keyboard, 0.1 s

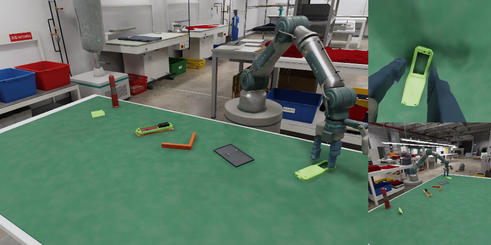R 524 554 792, 4 99 -10, 46 -11 -88, 52. Base. Camera 588, -1 43 90, 100 2 0

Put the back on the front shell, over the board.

-
